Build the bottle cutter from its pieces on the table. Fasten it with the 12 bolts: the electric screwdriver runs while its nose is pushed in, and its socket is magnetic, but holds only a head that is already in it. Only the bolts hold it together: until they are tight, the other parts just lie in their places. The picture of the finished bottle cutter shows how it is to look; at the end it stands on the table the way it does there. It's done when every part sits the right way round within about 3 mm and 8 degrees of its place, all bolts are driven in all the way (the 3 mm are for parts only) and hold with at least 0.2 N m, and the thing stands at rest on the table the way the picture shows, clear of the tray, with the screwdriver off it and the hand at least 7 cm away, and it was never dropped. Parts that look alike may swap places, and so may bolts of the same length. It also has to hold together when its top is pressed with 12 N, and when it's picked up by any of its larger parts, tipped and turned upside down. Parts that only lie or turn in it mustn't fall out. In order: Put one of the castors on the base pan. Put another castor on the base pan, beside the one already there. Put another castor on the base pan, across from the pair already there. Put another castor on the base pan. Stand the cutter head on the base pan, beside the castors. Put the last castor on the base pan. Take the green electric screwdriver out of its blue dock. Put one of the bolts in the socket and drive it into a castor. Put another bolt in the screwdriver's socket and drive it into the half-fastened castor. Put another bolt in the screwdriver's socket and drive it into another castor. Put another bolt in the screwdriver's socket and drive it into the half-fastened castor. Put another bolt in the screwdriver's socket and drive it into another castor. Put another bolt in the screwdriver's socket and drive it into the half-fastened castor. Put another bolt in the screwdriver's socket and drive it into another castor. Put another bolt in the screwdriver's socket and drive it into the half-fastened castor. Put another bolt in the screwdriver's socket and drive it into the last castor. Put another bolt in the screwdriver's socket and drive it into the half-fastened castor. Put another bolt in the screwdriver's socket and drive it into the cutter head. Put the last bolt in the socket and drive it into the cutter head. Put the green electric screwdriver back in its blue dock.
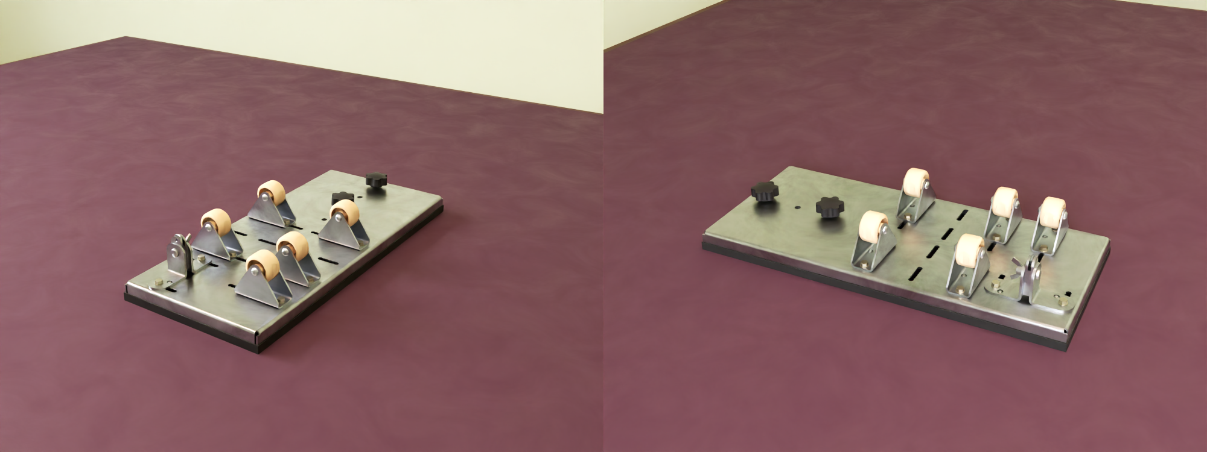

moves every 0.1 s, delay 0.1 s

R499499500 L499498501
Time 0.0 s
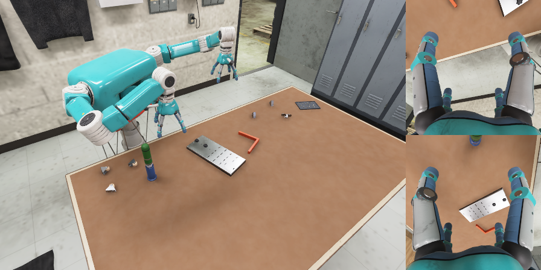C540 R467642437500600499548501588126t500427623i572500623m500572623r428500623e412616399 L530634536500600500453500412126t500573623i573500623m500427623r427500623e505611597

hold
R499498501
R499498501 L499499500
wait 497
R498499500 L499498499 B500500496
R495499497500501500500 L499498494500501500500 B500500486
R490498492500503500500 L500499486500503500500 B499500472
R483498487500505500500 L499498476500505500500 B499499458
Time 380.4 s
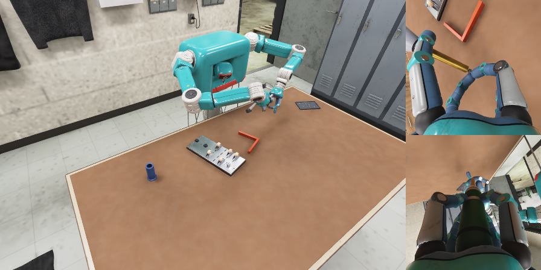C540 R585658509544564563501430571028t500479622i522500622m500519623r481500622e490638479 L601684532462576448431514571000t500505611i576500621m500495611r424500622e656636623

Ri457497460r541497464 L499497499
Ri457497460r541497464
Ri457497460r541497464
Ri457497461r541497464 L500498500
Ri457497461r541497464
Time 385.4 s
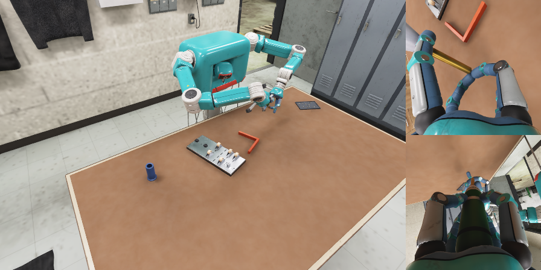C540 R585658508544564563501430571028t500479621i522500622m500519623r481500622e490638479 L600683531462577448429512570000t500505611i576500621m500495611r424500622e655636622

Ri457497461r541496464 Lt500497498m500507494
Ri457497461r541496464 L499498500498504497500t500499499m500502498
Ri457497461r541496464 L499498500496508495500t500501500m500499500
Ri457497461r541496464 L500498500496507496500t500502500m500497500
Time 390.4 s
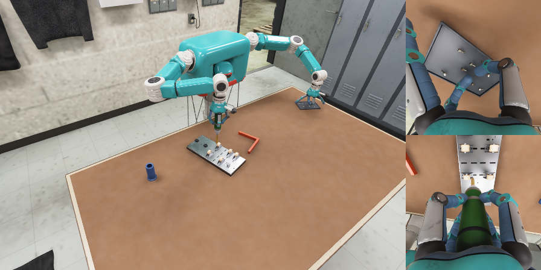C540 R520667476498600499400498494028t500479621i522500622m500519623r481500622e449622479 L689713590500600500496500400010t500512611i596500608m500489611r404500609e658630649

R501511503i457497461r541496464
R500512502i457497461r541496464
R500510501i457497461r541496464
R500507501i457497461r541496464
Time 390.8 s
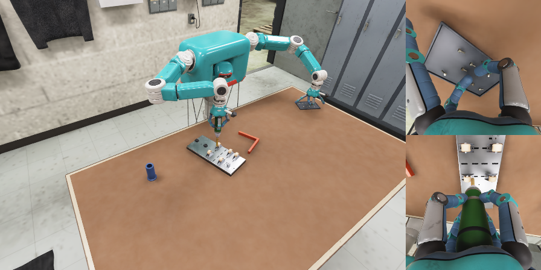C540 R520673477498600499400498494028t500479621i522500622m500519623r481500622e449625479 L689713590500600500496500400010t500512611i596500608m500489611r404500609e658630649

R499504501i457497461r541496464
R499502501i457497461r541496464
R499500501i457497461r541496464
R500499501i457497461r541496464
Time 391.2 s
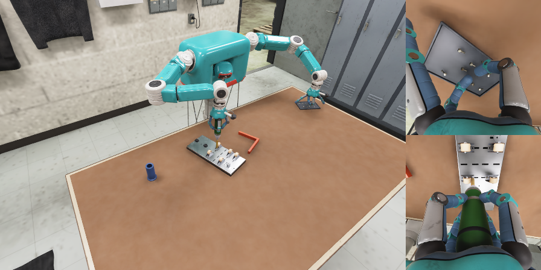C540 R520676477498600499400498494028t500479621i522500622m500519623r481500622e449627479 L689713590500600500496500400010t500512611i596500608m500489611r404500609e658630649

R500499500i457497461r541496464
Ri457497461r541496464
R499499501i457497461r541496464
R499500501i457497461r541496464
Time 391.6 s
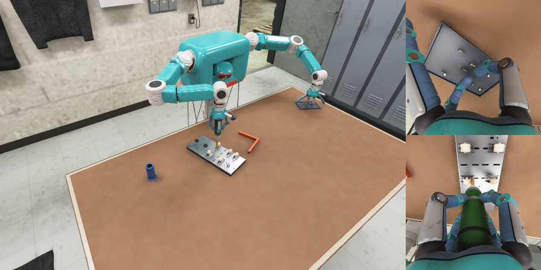C540 R521677476498600499400498494028t500479621i522500622m500519623r481500622e449627479 L689713590500600500496500400010t500512611i596500608m500489611r404500609e658630649

Ri457497461r541496464
Ri457497461r541496464
R500497501i457497461r541496464
Ri457497461r541496464
Ri457497461r541496464
Ri457497461r541496464
R499500501i457497461r541496464
R499503501i457497461r541496464
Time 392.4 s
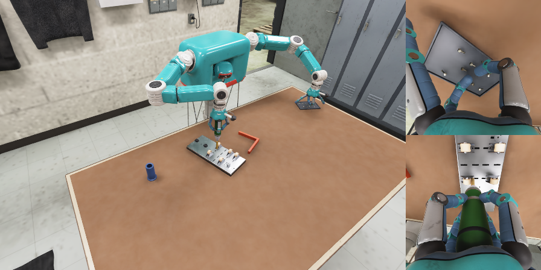C540 R521678477498600499400498494028t500479621i522500622m500519623r481500622e449627479 L689713590500600500496500400010t500512611i596500608m500489611r404500609e658630649

R499504501t500531479i457497461r541496464
R500505501i457497461r541496464
Ri457497461r541496464
Ri457497461r541496464
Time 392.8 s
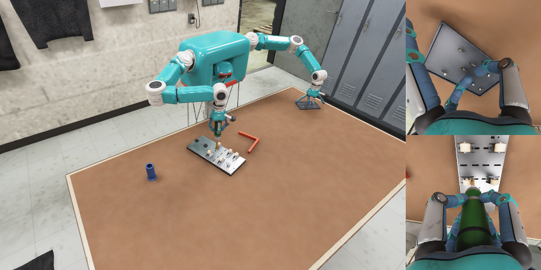C540 R521679477499600498400498494028t500479621i522500622m500519623r481500622e449628479 L689713590500600500496500400010t500512611i596500608m500489611r404500609e658630649

R499503501i457497461r541496464
Ri457497461r541496464
R499504501i457497461r541496464
Ri457497461r541496464
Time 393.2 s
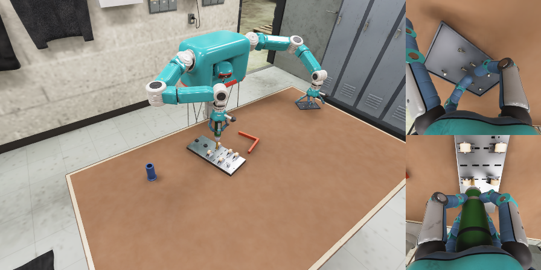C540 R521680477498600498400498494028t500479621i522500622m500519623r481500622e449628479 L689713590500600500496500400010t500512611i596500608m500489611r404500609e658630649

Ri457497461r541496464
R499504500i457497461r541496464
Ri457497461r541496464
R499504501i457497461r541496464
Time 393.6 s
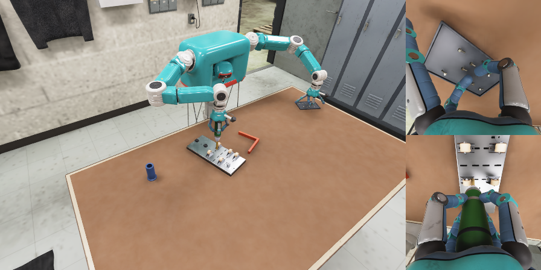C540 R521680477499600498400498494028t500479621i522500622m500519623r481500622e449629479 L689713590500600500496500400010t500512611i596500608m500489611r404500609e658630649

Ri457497461r541496464
Ri457497461r541496464
R499505500i457497461r541496464
Ri457497461r541496464
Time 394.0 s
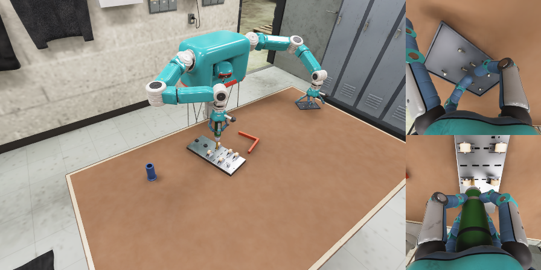C540 R521680477499600498400498494028t500479621i522500622m500519623r481500622e449629479 L689713590500600500496500400010t500512611i596500608m500489611r404500609e658630649

R499504501i457497461r541496464
Ri457497461r541496464
Ri457497461r541496464
Ri457497461r541496464
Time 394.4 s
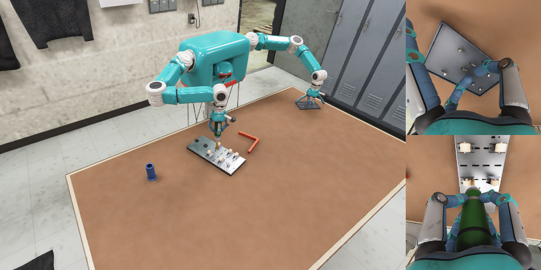C540 R521680477499600498400499494028t500479621i522500622m500519623r481500622e449629479 L689713590500600500496500400010t500512611i596500608m500489611r404500609e658630649

R499505501i457497461r541496464
Ri457497461r541496464
Ri457497461r541496464
R499504500i457497461r541496464
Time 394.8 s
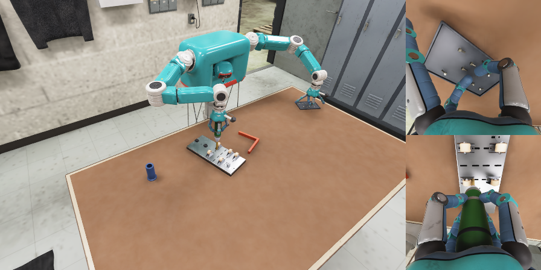C540 R521680477499600498400499494028t500479621i522500622m500519623r481500622e449629479 L689713590500600500496500400010t500512611i596500608m500489611r404500609e658630649

Ri457497461r541496464
Ri457497461r541496464
R499504501i457497461r541496464
Ri457497461r541496464
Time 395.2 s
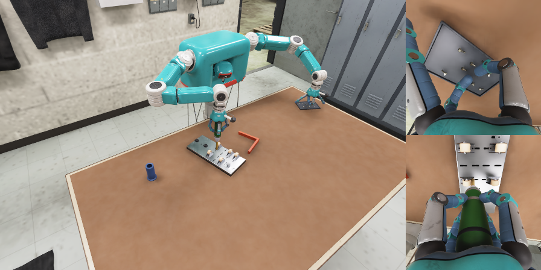C540 R521681477499600498400499494028t500479621i522500622m500519623r481500622e449629479 L689713590500600500496500400010t500512611i596500608m500489611r404500609e658630649

R499505501i457497461r541496464
Ri457497461m499459466r541496464
R499504501500500500500i457497461m499459466r541496464
Ri457497461m499459466r541496464
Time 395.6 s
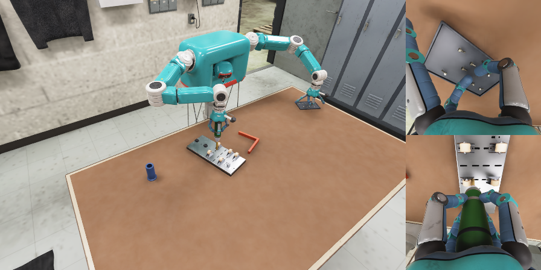C540 R520681477499600498400499494028t500479621i522500622m500519623r481500622e449629479 L689713590500600500496500400010t500512611i596500608m500489611r404500609e658630649

R499504500i457497461m499459466r541496464
Ri457497461m499459466r541496464
R499505501i457497461m499459466r541496464
Ri457497461m499459466r541496464
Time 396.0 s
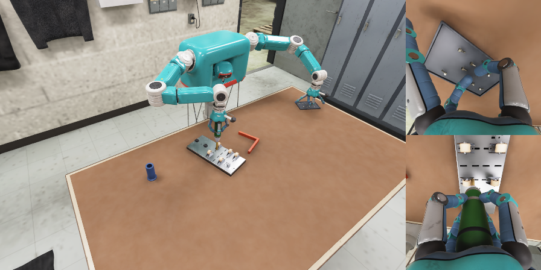C540 R521681477499600498400499493028t500479621i522500622m500520623r481500622e449629479 L689713590500600500496500400010t500512611i596500608m500489611r404500609e658630649

Ri457497461m499459466r541496464
Ri457497461m499459466r541496464
Ri457497461m499459466r541496464
Ri457497461m499459466r541496464
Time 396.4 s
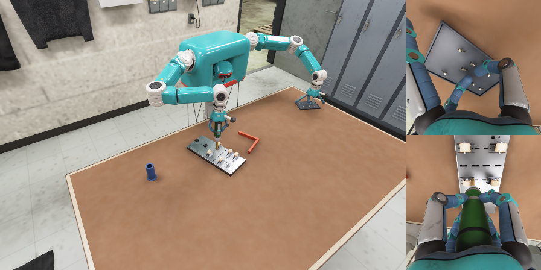C540 R521681477499600498400499494028t500479621i522500622m500520623r481500622e449629479 L689713590500600500496500400010t500512611i596500608m500489611r404500609e658630649

Ri457497461m499459466r541496464e500517501
Ri457497461m499459466r541496464 Le501497499
Ri457497461r541496464
R499505500i458500465m500457461
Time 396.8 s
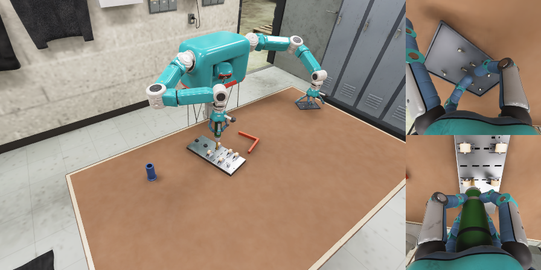C540 R521681477499600498400499494028t500479621i522500622m500520623r481500622e449633479 L689713590500600500495500400010t500512611i596500608m500489611r404500609e658630649

hold
hold
Ri458500464
hold
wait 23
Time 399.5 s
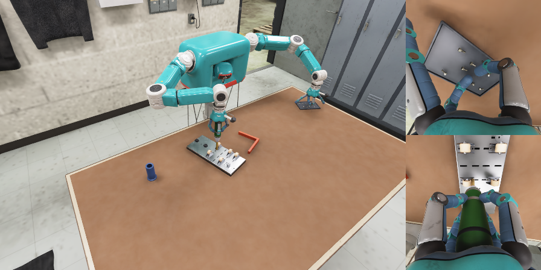C540 R521681477499600498400499494028t500479621i522500622m500519623r481500622e449632479 L689713590500600500496500400010t500512611i596500608m500489611r404500609e658629649

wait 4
R499500501 L499502500500499500500
R499493501 L498507500500498500500
R499483501 L498510500500497500500
R500475501 L499509501
R500471501 L500507501
